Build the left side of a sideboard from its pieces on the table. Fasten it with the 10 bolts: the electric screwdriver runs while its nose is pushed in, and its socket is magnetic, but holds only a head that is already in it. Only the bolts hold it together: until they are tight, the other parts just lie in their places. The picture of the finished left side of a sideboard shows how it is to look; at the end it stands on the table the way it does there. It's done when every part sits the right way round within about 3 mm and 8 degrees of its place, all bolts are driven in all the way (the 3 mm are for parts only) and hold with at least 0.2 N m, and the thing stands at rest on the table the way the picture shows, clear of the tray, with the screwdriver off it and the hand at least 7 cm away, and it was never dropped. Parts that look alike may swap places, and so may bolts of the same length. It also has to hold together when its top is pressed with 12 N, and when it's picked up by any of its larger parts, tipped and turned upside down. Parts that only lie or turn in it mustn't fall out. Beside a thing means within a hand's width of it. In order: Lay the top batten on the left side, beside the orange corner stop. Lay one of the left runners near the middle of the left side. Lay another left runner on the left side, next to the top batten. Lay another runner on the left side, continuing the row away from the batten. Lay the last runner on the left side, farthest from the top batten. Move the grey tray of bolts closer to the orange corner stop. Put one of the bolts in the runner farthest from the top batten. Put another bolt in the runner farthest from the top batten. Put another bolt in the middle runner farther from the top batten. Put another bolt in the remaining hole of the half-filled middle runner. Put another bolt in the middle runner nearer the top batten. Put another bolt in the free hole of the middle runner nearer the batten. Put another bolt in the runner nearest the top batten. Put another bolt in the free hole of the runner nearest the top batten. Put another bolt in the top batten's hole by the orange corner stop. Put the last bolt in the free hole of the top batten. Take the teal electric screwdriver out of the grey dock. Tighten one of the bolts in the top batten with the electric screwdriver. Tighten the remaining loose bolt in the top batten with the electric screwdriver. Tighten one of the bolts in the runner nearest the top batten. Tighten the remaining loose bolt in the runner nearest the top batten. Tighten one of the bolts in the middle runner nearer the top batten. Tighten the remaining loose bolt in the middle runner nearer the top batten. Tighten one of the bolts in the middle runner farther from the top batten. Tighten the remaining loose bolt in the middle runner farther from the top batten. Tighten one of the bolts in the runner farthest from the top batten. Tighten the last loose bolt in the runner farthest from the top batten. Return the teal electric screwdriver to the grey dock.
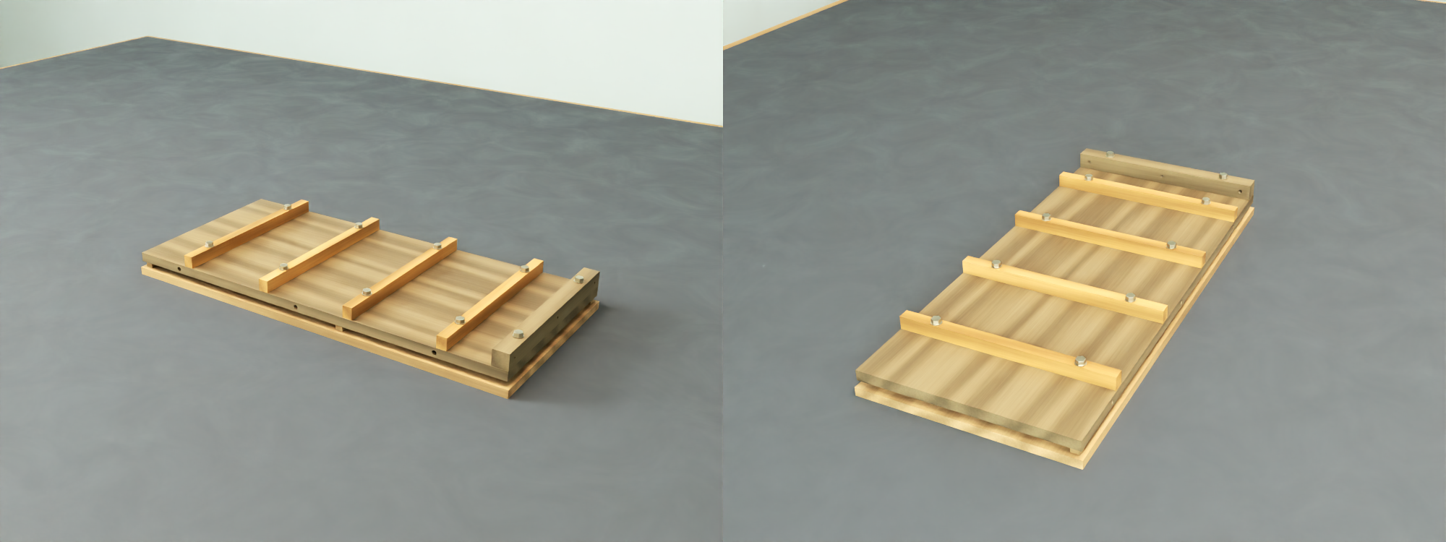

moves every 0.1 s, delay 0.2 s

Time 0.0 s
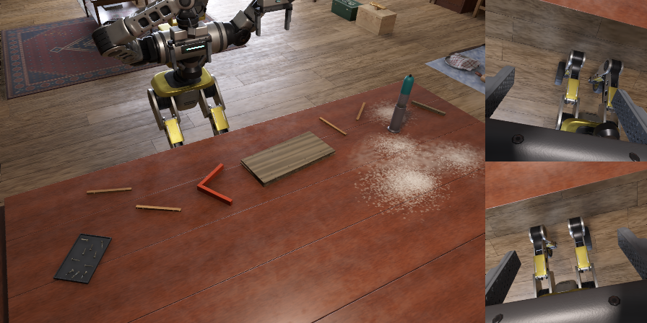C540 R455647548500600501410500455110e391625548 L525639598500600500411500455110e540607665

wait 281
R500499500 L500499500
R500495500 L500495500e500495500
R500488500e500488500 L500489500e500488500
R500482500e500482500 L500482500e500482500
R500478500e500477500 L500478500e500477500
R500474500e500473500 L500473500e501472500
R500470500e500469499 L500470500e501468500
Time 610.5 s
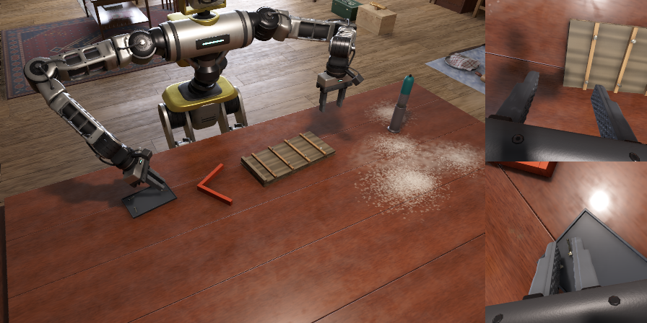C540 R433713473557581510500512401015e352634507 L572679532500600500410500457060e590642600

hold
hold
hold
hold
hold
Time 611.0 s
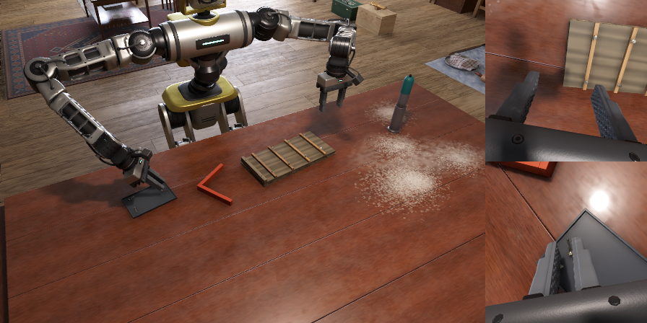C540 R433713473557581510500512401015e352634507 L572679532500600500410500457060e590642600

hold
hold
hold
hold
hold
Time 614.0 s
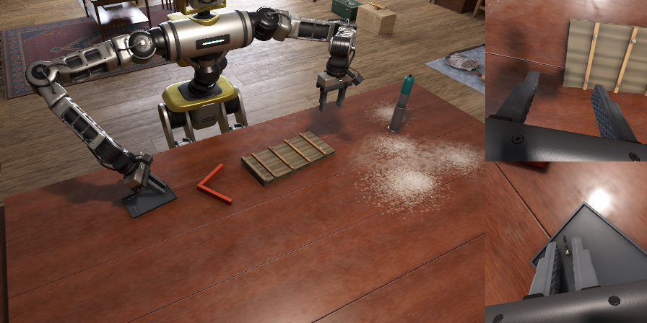C540 R433718473558581510500512401015e353636506 L572679532500600500410500457060e590642600

hold
hold
hold
hold
hold
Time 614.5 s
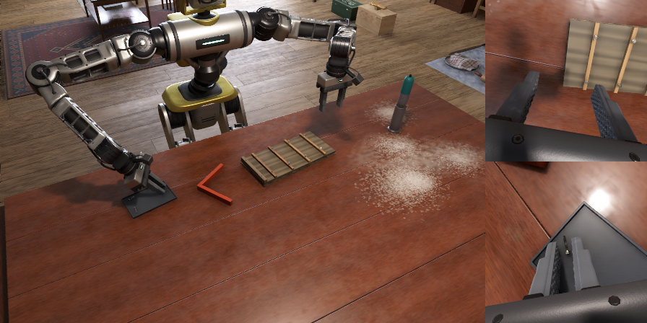C540 R433718473558581510500512401015e353636506 L572679532500600500410500457060e590642600

hold
hold
hold
hold
R500500500
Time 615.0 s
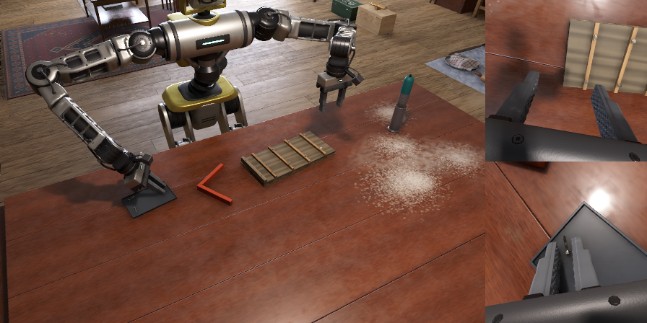C540 R433718473558581510500512401015e353636506 L572679532500600500410500457060e590642600

R500499500
R501499499
R502499499
R502501500
R501502500
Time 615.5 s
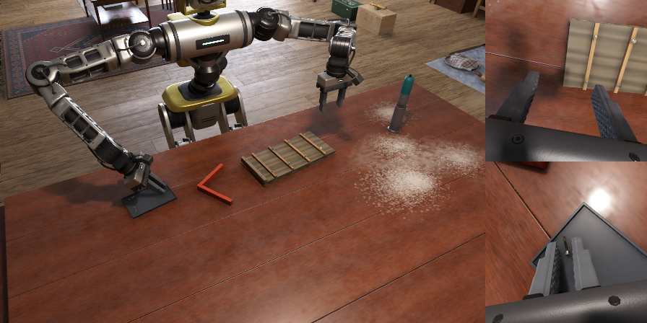C540 R434717473557581510500512401015e353636506 L572679532500600500410500457060e590642600

R500502500
hold
hold
hold
hold
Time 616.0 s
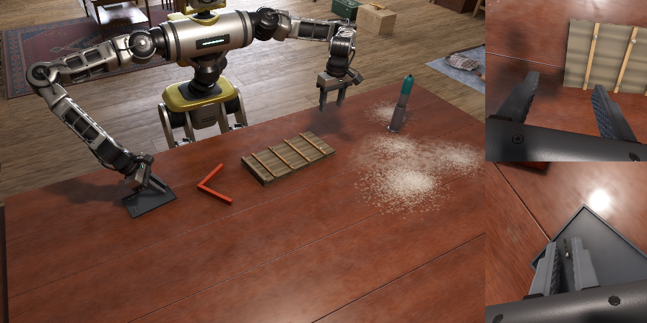C540 R434718473558581510500512401015e353637506 L572679532500600500410500457060e590642600

hold
hold
hold
hold
hold
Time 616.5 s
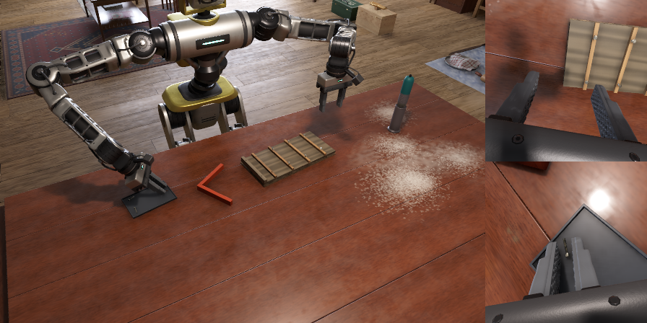C540 R434718473558581510500512401015e353637506 L572679532500600500410500457060e590642600

hold
hold
hold
hold
hold
